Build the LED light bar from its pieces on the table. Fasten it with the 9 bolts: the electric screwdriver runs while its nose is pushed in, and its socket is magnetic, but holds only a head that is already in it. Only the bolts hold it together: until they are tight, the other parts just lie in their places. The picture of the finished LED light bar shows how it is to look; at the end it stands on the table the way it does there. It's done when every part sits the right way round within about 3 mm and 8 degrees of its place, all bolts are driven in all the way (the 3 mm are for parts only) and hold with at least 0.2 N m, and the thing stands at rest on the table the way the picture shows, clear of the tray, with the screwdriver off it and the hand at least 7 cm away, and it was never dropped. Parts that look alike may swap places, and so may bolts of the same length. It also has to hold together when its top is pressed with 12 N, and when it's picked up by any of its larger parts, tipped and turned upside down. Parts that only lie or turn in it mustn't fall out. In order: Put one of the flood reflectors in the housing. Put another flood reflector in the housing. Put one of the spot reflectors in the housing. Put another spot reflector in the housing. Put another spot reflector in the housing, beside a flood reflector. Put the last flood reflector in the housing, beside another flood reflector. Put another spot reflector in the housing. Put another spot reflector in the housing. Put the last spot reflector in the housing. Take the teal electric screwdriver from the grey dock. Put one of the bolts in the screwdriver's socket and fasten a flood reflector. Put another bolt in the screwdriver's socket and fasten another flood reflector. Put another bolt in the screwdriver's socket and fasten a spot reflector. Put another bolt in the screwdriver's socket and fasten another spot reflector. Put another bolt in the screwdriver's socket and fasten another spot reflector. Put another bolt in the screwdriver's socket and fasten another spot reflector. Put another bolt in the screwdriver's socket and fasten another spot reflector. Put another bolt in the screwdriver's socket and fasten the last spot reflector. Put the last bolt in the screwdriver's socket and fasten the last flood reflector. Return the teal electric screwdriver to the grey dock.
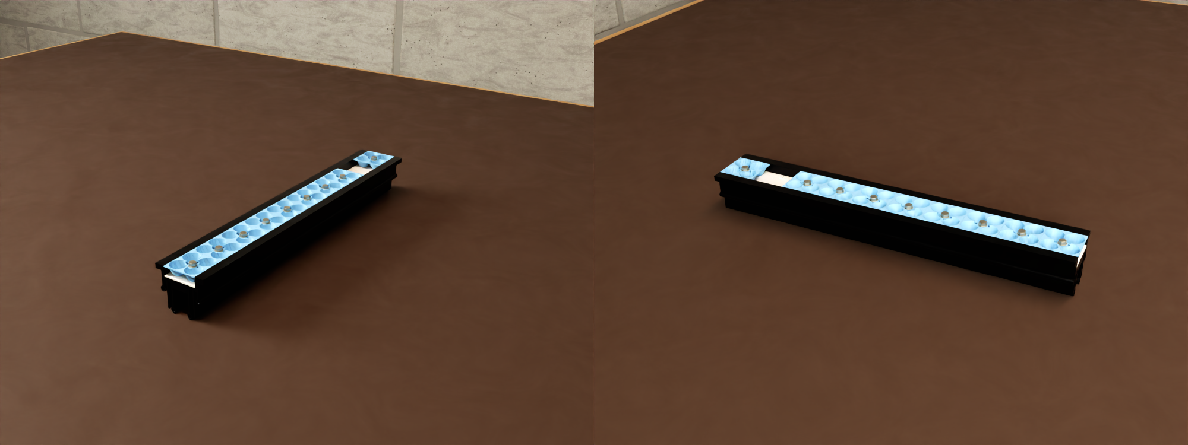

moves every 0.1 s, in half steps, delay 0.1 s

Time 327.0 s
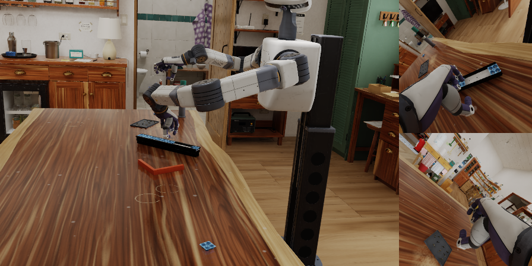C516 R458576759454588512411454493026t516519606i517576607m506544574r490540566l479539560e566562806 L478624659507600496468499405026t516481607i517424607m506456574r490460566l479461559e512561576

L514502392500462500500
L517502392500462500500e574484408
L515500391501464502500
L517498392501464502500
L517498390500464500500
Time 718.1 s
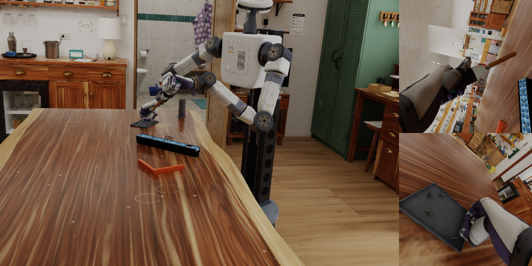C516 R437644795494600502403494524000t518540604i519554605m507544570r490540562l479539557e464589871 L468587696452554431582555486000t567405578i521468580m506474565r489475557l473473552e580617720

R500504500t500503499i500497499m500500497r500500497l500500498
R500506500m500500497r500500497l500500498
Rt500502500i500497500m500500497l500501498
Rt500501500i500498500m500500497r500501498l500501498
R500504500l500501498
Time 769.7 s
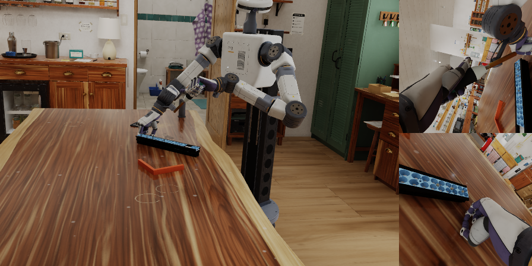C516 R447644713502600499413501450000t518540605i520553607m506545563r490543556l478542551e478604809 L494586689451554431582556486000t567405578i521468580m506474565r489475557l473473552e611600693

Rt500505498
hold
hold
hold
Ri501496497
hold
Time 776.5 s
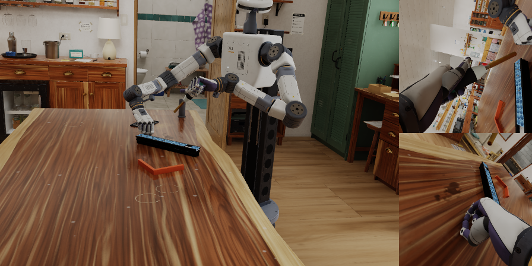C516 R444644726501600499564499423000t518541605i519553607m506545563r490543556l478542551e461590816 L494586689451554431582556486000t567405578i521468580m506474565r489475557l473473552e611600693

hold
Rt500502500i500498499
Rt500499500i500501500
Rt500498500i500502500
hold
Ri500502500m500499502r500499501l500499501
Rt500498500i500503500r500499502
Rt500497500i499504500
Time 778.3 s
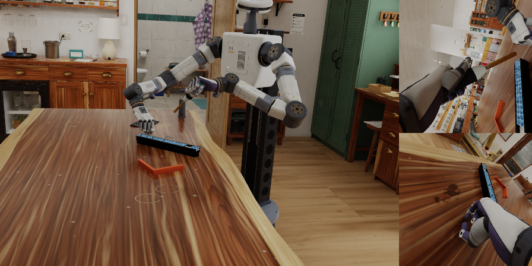C516 R444641727501600499564499423001t518535606i518559608m507544568r490541561l479540556e461589816 L494586689451554431582556486000t567405578i521468580m506474565r489475557l473473552e611600693

Rm500500502r500500502l500499502
Rm500500502r500500502l500500502
Rm500500502r500500502l500500502
Rm500500502
Rm500500502r500499501
Rr500499501
Rm500500502
hold
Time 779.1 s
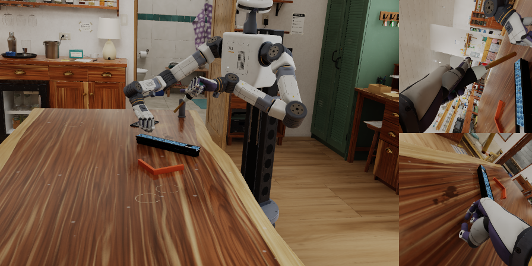C516 R444639726501600499564499423002t518535606i518559608m507544573r490540565l479539560e460589817 L494586689451554431582556486000t567405578i521468580m506474565r489475557l473473552e611600693

Rr500500501
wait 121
R500496500
R498484501500506500500
R495468503500514500500
R492444506500528500500
R489422505500542500500
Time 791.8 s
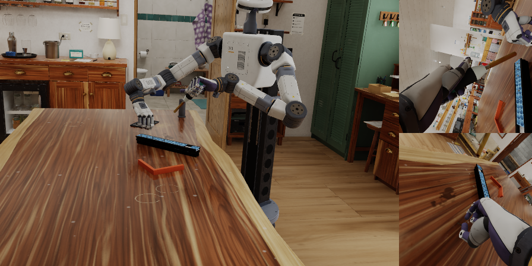C516 R444635727501600500559499419002t518535606i518559608m507544574r490540566l479539560e459588818 L494586689451554431582556486000t567405578i521468580m506474565r489475557l473473552e611600693

R483414510500552500500
R476424515500556500500
R468446520499562498500
R464466526499564498500
R460486531500566500500
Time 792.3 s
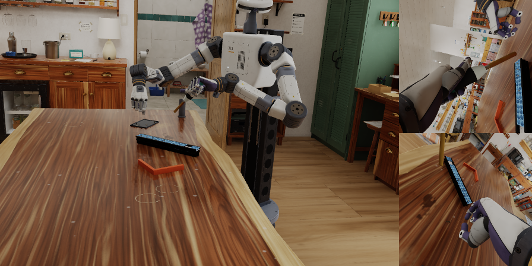C516 R437616731501600499507499400002t518535606i518559608m507544574r490540566l479539560e455586832 L494586689451554431582556485000t567405578i521468580m506474565r489475557l473473551e612600693

R457496533498568501500
R459500529498570501500
R466500524500570500500
R479500515500570500500
R489500508500570500500
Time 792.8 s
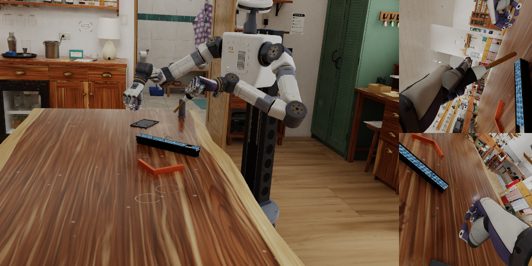C516 R427616738500600499448499415002t518535606i518559608m507544574r490540566l479539560e456589838 L494586689451554431582556486000t567405578i521468580m506474565r489475557l473473551e611600693

R503500500498570501500
R514500492501570502500
R530502484501570502500
R541502478501570502500e525516425
R550504474500570500500
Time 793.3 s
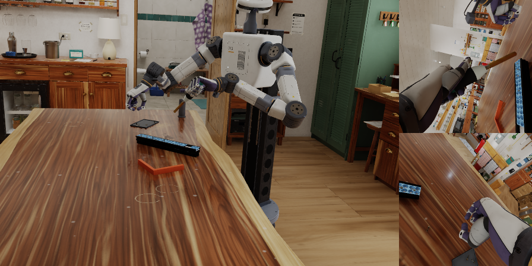C516 R430616737499600498410498456002t518535606i518559608m507544574r490540566l479539560e460593830 L494586689451554431582556486000t567405578i521468580m506474565r489475557l473473551e611600693

R549506472501568502500
R546516475503564500500
R541526478503560500500
R536542484502556499500
R531556488502552499500
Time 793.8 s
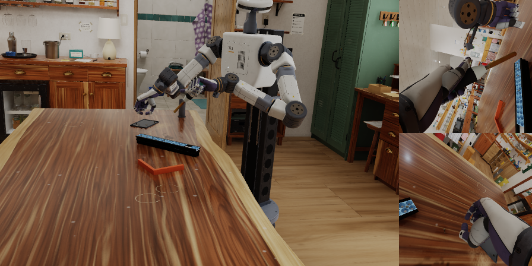C516 R442622731498600500402498517002t518535606i518559608m507544574r490540566l479539560e473598806 L494586689451554431582556486000t567405578i521468580m506474565r489475557l473473551e611600693

R521568492503548500500e540512457
R517572496501544502500
R510562497501532502500
R509548499500520500500
R506530501
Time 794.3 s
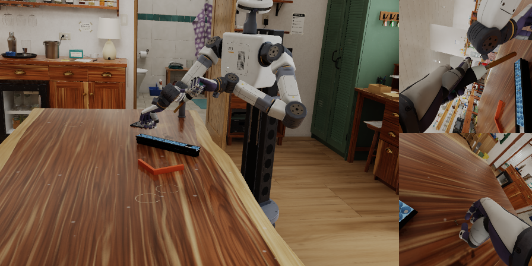C516 R446637729498600502412497548002t518535606i518559608m507544574r490540566l479539560e481601798 L494586689451554431582556486000t567405578i521468580m506474565r489475557l473473551e611600693

R501516502
R498506501500500500500
hold
hold
hold
hold
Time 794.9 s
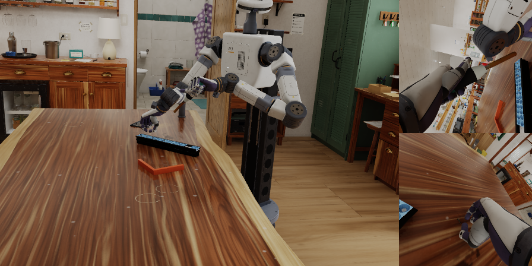C516 R446640729498600502413497550002t518535606i518559608m507544574r490540566l479539560e483601798 L494586689451554431582556486000t567405578i521468580m506474565r489475557l473473551e611600693

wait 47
R499502498500504500500
R497506495500508500500
R495508493500512500500
R495508493500512500500e500484483
R495508493500512500500
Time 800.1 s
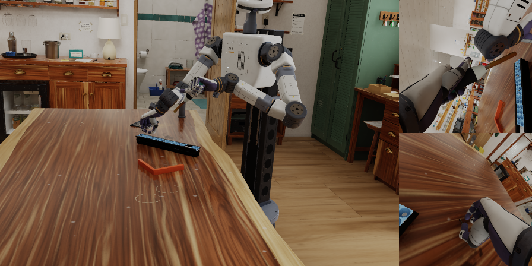C516 R446641728498600502417497555002t518535606i518559608m507544574r490540566l479539560e484600795 L494586689451554431582556486000t567405578i521468580m506474565r489475557l473473551e611600693

R494506495500510500500e495484486
R497508495500508500500
R496506498e490490497
R500508500
R500508503e490494503
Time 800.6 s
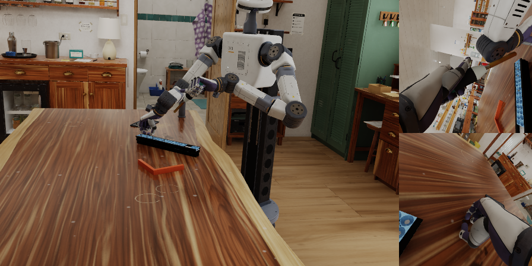C516 R444643727498600502420497561002t518535606i518559608m507544574r490540566l479539560e482597792 L494586689451554431582556486000t567405578i521468580m506474565r489475557l473473551e611600693

R503510500
R500508500
R500500500
Rt500499501
hold
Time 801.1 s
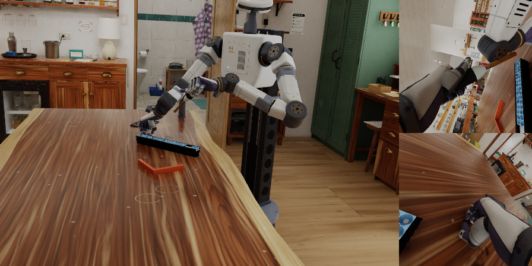C516 R445644727498600502420497561002t518535606i518559607m507544574r490540566l479539560e482596793 L494586689451554431582556486000t567405578i521468580m506474565r489475557l473473551e611600693

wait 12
R501502502t500499500
R501504502
hold
hold
Rt500502499i500498499m500500499r500500499l500500499
Rt500505498i501496498m500500497r500500497l500500497
Rt500506498i501495498
R500502500m500500497r500500497
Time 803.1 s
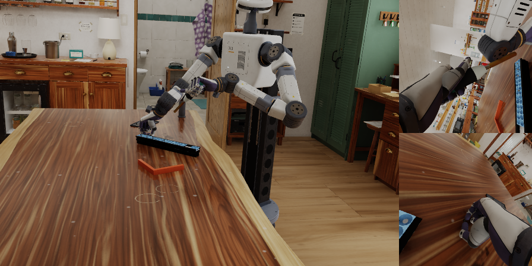C516 R445644728498600502420497561000t518537605i519557606m507544572r490540564l479539558e482596793 L494586689451554431582556486000t567405578i521468580m506474565r489475557l473473551e611600693

R500502500t500503499i500497499m500500497r500500497l501501498
Ri500498500m500500497l501501498
R500502500m500500497r500500497l501501498
Rt500501500m500500497r500500497l500500498
Rt500500501i500499501m500500497l500500498
